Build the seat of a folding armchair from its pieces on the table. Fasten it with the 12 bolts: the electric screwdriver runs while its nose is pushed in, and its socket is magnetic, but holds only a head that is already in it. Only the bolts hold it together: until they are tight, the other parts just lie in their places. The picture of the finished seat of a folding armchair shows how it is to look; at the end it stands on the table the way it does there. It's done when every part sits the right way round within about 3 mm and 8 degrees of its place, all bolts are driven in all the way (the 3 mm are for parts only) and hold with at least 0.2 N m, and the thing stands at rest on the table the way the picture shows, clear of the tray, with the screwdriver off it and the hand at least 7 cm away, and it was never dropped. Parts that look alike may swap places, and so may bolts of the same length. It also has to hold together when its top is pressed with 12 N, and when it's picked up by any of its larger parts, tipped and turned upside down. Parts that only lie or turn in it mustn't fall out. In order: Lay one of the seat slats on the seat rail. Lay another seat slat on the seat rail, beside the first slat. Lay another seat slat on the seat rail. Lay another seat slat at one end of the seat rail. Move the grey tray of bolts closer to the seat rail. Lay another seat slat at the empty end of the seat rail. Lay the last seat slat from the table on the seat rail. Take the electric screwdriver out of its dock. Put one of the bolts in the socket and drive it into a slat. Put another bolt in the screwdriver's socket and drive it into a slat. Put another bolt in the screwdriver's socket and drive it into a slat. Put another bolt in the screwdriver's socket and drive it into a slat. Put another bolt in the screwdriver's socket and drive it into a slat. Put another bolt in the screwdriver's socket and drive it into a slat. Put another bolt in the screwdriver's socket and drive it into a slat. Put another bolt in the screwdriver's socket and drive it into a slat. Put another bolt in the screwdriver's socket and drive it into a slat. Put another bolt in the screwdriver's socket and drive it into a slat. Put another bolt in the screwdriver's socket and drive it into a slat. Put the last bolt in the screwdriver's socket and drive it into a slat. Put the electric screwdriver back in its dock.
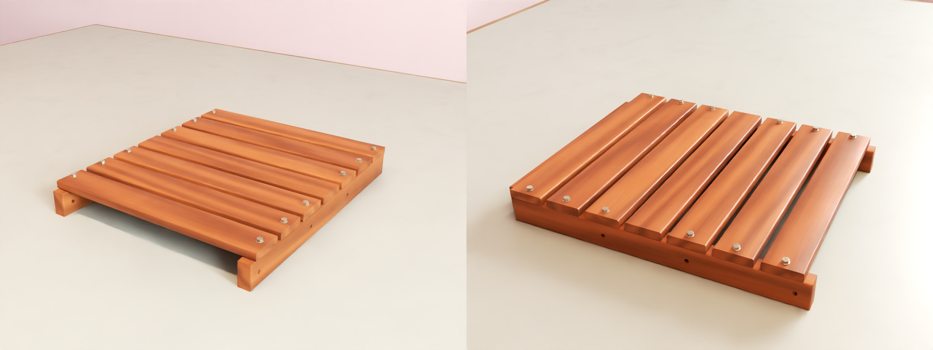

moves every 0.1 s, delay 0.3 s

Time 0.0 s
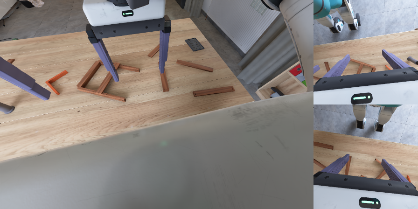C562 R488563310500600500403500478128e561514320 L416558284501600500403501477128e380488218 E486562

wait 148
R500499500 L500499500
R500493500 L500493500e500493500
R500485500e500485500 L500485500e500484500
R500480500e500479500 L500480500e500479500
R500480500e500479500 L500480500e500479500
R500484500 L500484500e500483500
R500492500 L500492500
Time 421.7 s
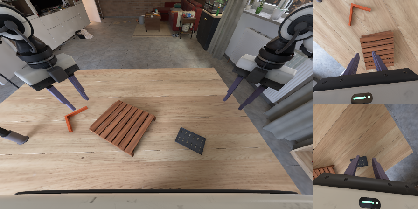C550 R581584320500600500565500424050e628538266 L424584323500600499550501587050e375520265 E500550

hold
hold
hold
hold
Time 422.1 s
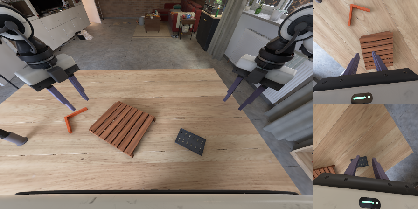C550 R581584320500600500565500424050e628538267 L424584323500600499550501587050e375520266 E500550

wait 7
L498500500500501500500
L489500498500504500500
L478501496500507500500
L468501495500510500500
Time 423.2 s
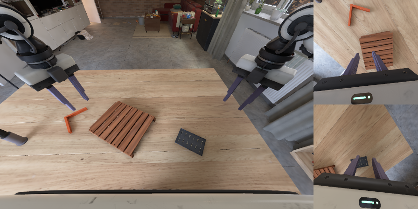C550 R581584320500600500565500424050e628538267 L424584323500600499550500587050e375520266 E500550

L462501494500513500504
L456502494500515500500
L452503493500517500500
L449502492500518501500
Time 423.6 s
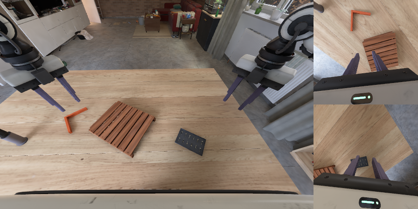C550 R581584320500600500565500424050e628538267 L412584322500600499561500580050e371523261 E500550

L449501491500518501500
L450501491500517501500
L450502492500517501500
L450502493500518500500
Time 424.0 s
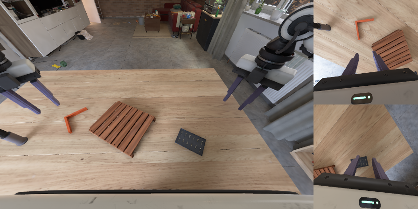C550 R581584320500600500565500424050e628538267 L391585319501600499579500561054e366529249 E500550

L450503492500518501500
L451503491500518501500
L451502491500518501500
L450501491500517501500
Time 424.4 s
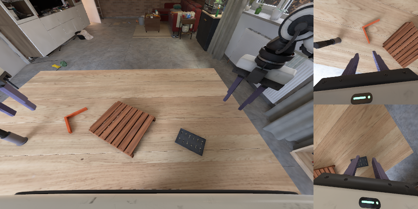C550 R581584320500600500565500424050e628538267 L368586315501600499593499538054e364533242 E500550

L450501491500517501504
L450502492500518501500
L451502493500518501500e502492511
L455502494500516501500
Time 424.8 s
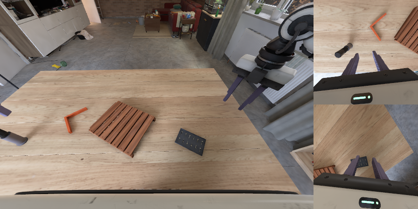C550 R581584320500600500565500424050e628538267 L346586311501600499599499512054e364534240 E500550

L461501496500514502500
L468500497500511502500
L475499498500509501500
L485499499
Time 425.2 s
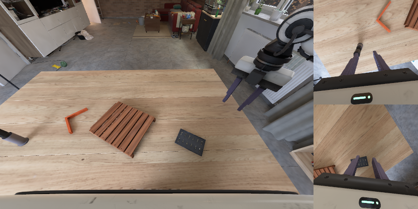C550 R581585320500600500565500424050e628538267 L325589308501600499599499487058e365532245 E500550

L495500501500502501503
hold
hold
hold
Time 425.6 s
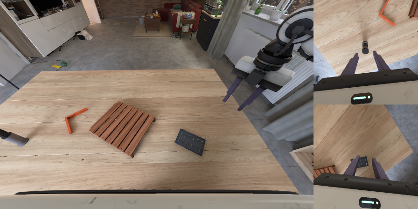C550 R581585320500600500565500424050e628538267 L317589307501600499597499476058e367530253 E500550

L500499500500500501497
hold
hold
hold
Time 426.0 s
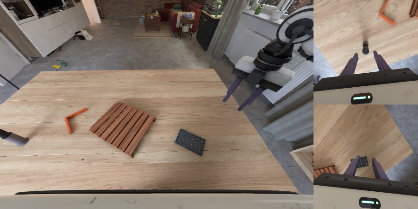C550 R581585320500600500565500424050e628538267 L316589307500600499597500476061e367530253 E500550

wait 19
L500503501500500500497
L500509502500503500507
L500516502500505500504
L501522502501505500500
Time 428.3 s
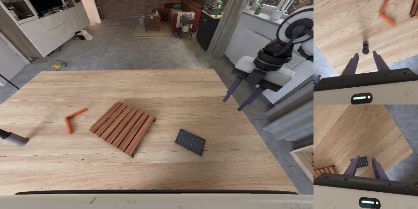C550 R581585320500600500565500424050e628538267 L317588307499600499597500476056e367530252 E500550

L501527501501505499500
L500532500
L500536500
L500538500
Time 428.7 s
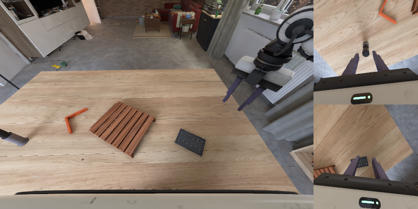C550 R581585320500600500565500424050e628538267 L317595308499600500595501470053e367533252 E500550

L500535500
L500526501
L500517501
L500511501
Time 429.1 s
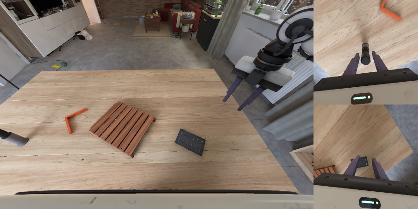C550 R581585320500600500565500424050e628538267 L317611308500600500595500468050e367537252 E500550

L500507500
L499505500
L499504500
hold
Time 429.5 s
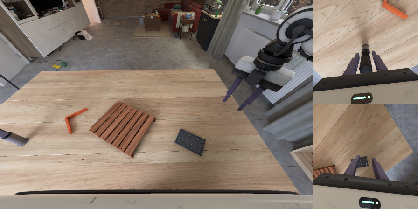C550 R581585320500600500565500424050e628538267 L317620308500600500595500468050e367540254 E500550

L501501501
L500501500500500501460
L500500500500500500460
L500500500500500500460
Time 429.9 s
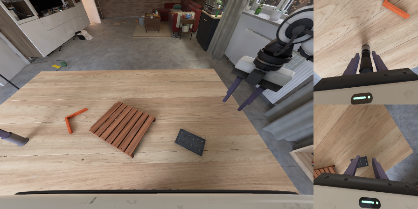C550 R581585320500600500565500424050e628538267 L317622308500600500595500468050e368541255 E500550

L500500500
L500500500500500500464
hold
hold
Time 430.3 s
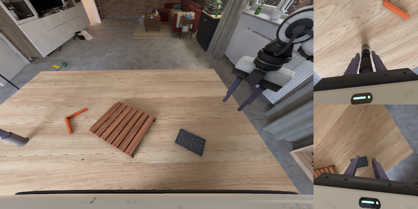C550 R581585320500600500565500424050e628538267 L317622308500600500595500468047e368541255 E500550

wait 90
R499502499500496500500 L499495500
R496505498500490500500 L499488500
R493510497500481500500 L500478500
R489515496500471500500 L500468499
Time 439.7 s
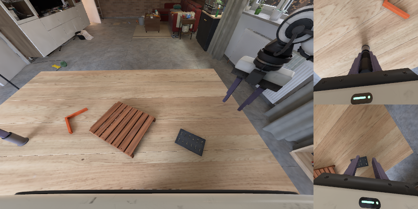C550 R581585320500600500565500424050e628538267 L317622308500600500595500468029e368541255 E500550

R486520495500464500500 L500463498
R485523495500459500500 L501462498
R484524495500457500500 L502463500
R482523495500457501500 L504464502499501500500
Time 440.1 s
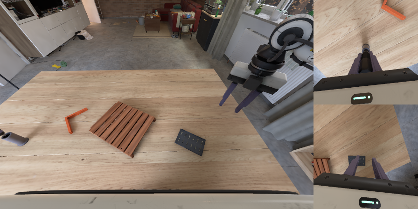C550 R578590320500600500584500445050e628540268 L317613308500600500595500468029e367538253 E500550

R482523495500457501500 L516473505499503500500
R483524495500456500500e495506506 L533486508500505500500
R483524495500456500497 L544495509500507500500
R482523495500456501507 L548496510500508499500
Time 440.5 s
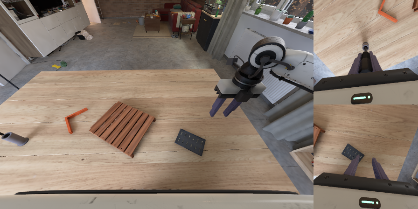C550 R571600318500600500600500507050e626544270 L317597308500600500594500467029e367534251 E500550

R482523495500457501490 L550497511500508499500
R483522495501457500500 L550497510500508499500
R483523495501456500500 L549498509500508499500
R482523495500456501487 L549498511500508498500
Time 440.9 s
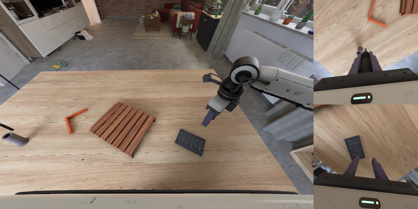C550 R564610317500600500579500562050e623548273 L332593311499600500591501459029e365534243 E500550

R483523495500457500486 L549497511500508498500
R483522495500457500500e490506510 L550497511499508499500
R483522495500456500492 L550497510500507499500e503494512
R483522495500456500500 L548496511500507499500
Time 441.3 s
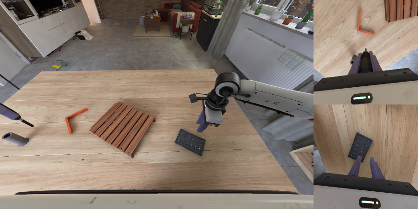C550 R554621315500600500514500599034e620553277 L356592316499600500585501447029e364535242 E500550

R484521494500459500494 L547496511500508499500
R485520495500462501500 L548497509500508500500
R488515496500469501497 L548496510500508500500e507493521
R492511497500478500500 L549497511500508499500
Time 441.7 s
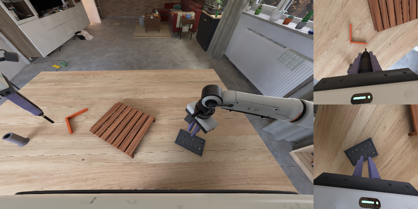C550 R545632312500600499449501586018e614556281 L378591320499600500578501438029e365533247 E500550

R495506499500487500500 L549497511500508499500
L549497510500508499500
R500500499501499500500 L549496509500508500500e515490528
L548496509500508500500
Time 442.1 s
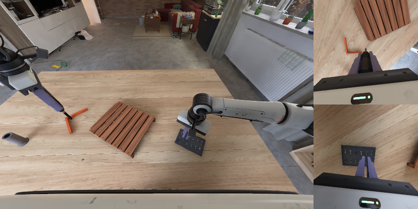C550 R540638310500600499417500556008e610558284 L397590324499600500571500429029e369530257 E500550

L548496510500508499500
L548497510500508499500
L549497510501507500500
L550497510501507500500e528492530
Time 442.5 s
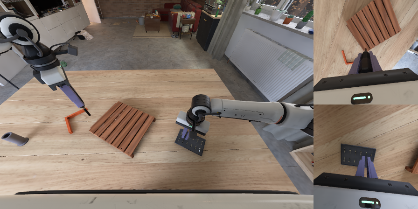C550 R539639310500600500413500549008e610558284 L421588328499600499560500420029e376526270 E500550

L550497510500508499500
L549497510500508499500
L548497509501508500500
R500500500 L547496509501508500500
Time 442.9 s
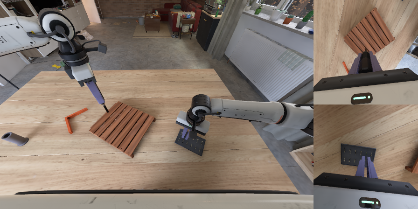C550 R539639310500600500413500549008e610558284 L440588332499600500552500414029e387523283 E500550

L542495507500507499500e533494518
L533496506500505499500
L527496506501504500500
L526496506501504500500
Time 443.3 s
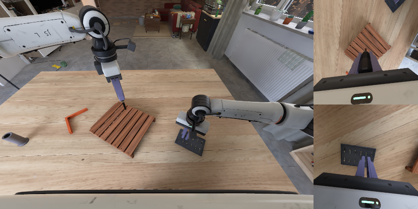C550 R539639310500600500413500549008e610559284 L465587337499600500539500408029e403522295 E500550

L520497505500504499500
L509499502
hold
hold
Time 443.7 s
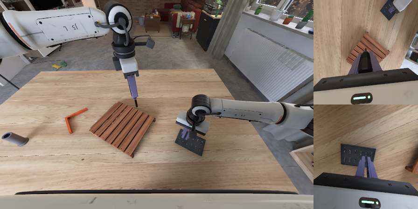C550 R539639310500600500413500549008e610558284 L477585339499600500533500406029e415520300 E500550

hold
hold
hold
hold
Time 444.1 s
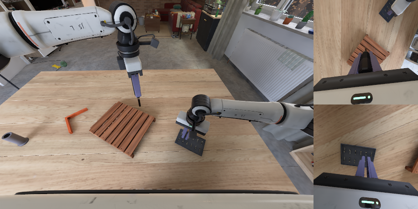C550 R539639310500600500413500549008e610558284 L481585339500600500531500405029e417521301 E500550

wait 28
R499504498
R498507496
R498508496
R499509496
R500508497
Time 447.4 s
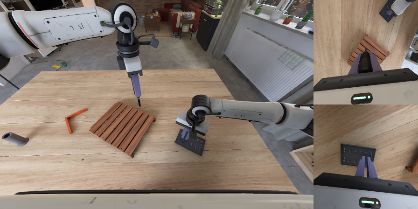C550 R539640310500600500413500549008e610559284 L481585339500600499531500405029e417521301 E500550

R500506499
R500504500
R500503500
R500503500
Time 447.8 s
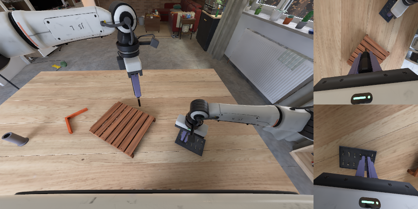C550 R539643308500600500413500549008e609561284 L481585339500600499531500405029e417521301 E500550

R500503500
R500502500
R500502501
hold
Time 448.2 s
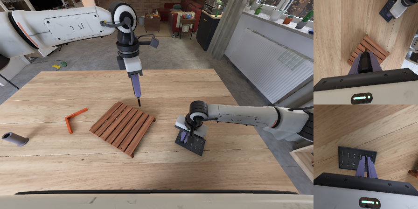C550 R539645308500600500413500549008e609561284 L481585339500600499531500405029e417521301 E500550

R501501500
hold
R500501500
R500501500500500500492
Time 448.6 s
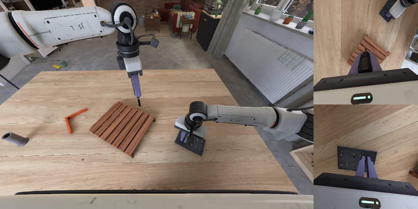C550 R539646308500600500413500549008e609562284 L481585339500600500531500405029e417521301 E500550

hold
hold
hold
hold
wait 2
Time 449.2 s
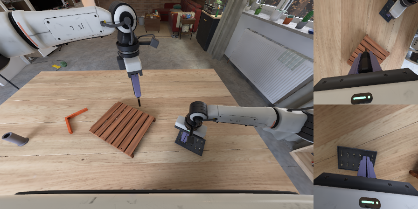C550 R539646308500600500413500549002e609562284 L481585340500600500531500405029e417521301 E500550

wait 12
R500500500 L500500500
R500493499 L500505501
R499484499 L499512501
R497475502 L499517500
R493468505 L500519500
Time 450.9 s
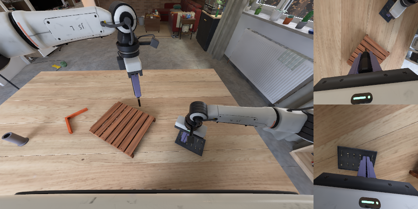C550 R539646308500600500413500549002e609562284 L481586340500600500531500405029e417521301 E500550

R488463508499500500500 L500517500
R482461509498500501500 L500513500
R475466505491503506500 L500506500
R470474499483506512500 L500501500
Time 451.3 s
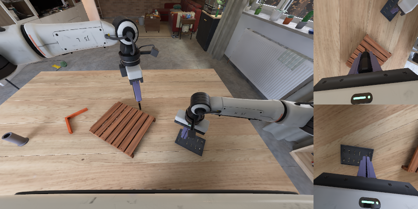C550 R536633310500600500413500549002e609558285 L481594340500600499531499405029e416524301 E500550

R468486492475509520500
R467497489471512526500
R465498494472516529500
R464494502475519529500
